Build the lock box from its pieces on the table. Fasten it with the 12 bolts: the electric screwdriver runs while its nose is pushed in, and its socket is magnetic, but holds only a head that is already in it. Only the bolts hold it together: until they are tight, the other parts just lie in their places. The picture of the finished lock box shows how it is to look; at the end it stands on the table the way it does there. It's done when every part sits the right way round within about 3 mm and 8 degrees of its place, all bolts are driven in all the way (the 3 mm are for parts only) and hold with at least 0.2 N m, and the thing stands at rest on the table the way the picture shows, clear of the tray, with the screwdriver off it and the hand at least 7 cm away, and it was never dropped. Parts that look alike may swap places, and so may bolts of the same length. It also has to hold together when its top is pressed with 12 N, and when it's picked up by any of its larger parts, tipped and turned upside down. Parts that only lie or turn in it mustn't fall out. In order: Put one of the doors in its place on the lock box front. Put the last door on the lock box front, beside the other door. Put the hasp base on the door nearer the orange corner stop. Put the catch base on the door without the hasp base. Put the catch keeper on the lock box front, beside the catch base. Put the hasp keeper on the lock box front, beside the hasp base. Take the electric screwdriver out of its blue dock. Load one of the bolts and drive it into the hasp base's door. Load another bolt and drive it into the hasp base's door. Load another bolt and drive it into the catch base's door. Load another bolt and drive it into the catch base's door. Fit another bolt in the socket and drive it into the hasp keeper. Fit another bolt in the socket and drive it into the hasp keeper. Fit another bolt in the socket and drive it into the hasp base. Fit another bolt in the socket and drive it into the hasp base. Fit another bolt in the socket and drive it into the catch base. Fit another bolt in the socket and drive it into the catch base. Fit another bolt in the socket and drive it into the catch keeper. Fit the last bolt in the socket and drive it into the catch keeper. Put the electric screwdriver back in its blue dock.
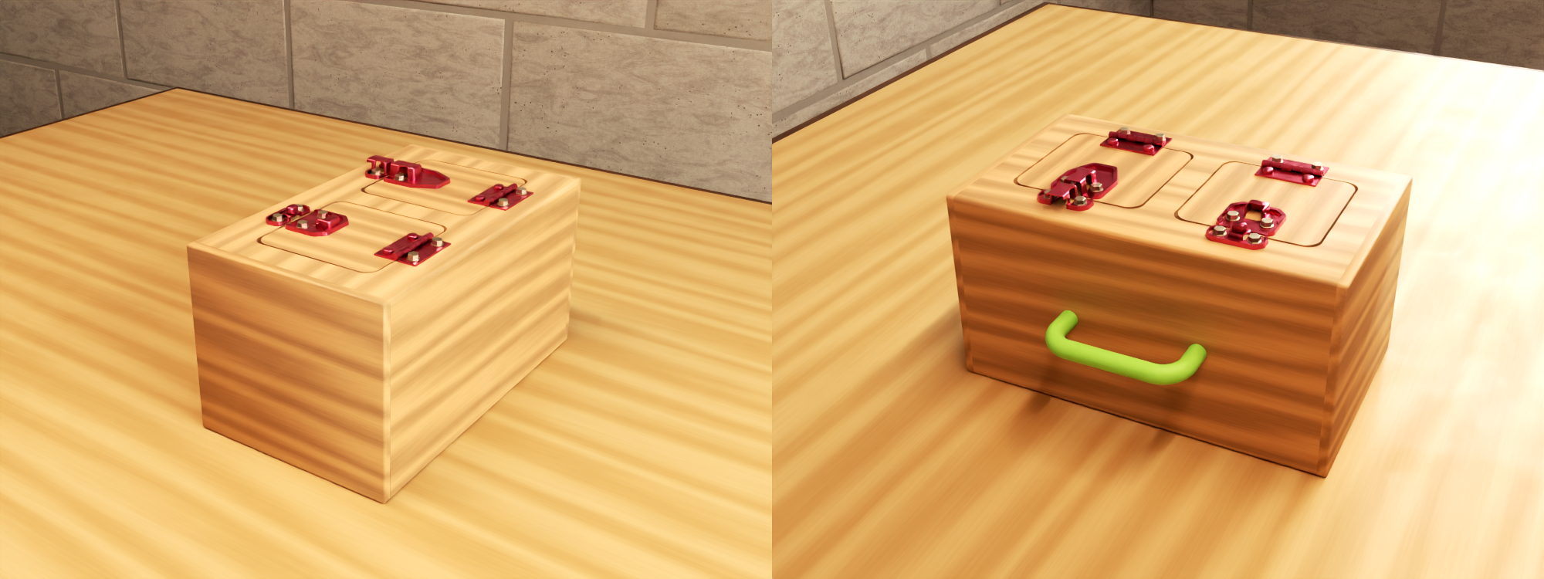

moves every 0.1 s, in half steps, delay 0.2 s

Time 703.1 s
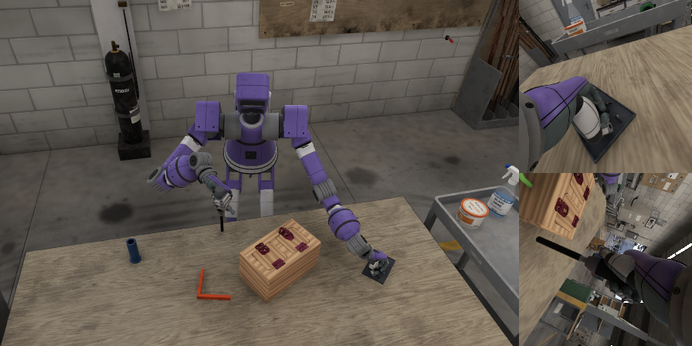C540 R471753490484533407599506485000t565596578i521530573m506527561r489524559e406780564 L638848500515596477414502450000t518462605i519444606m507456567r490459559e582796569

Lt499503502i499498502m500499505r500500507
Lt499503502m499500509r500501508
Lt500500501i500501500m500500508
L500504500t500497499i500504499m500500501r500500499
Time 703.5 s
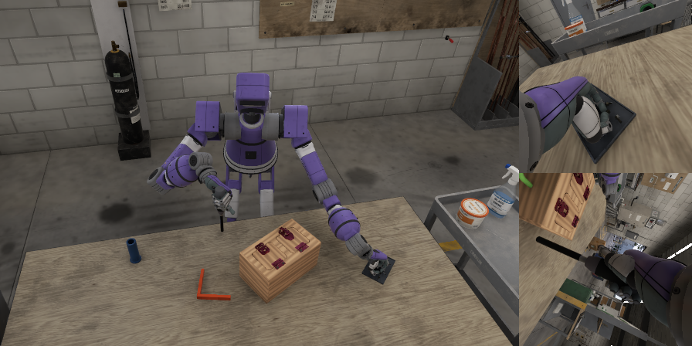C540 R471753490484533407599506485000t565596578i521530573m506527561r489524559e406780564 L638848500515596477414502450000t518462605i519443607m507456570r490459563e582796569

Li501504498m500500497
Lt500497499
Li500502499m500500497r500500497
Lm500500497
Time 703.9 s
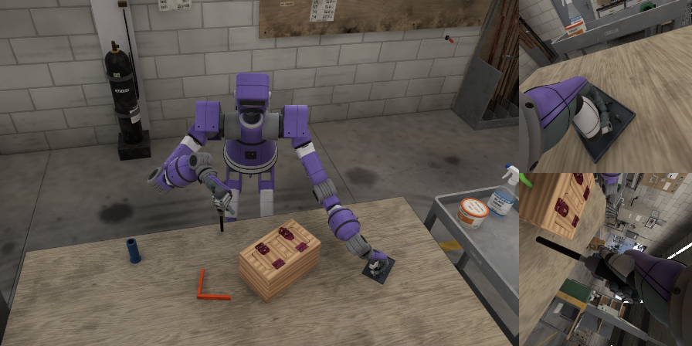C540 R471753490484533407599506485000t565596578i521530573m506527561r489525559e406780564 L638848500515596477414502450000t518461605i519446606m506456570r490459562e582796569

Lm500500497r500500497
Lm500500497r500499497
Lm500500497
L501502502
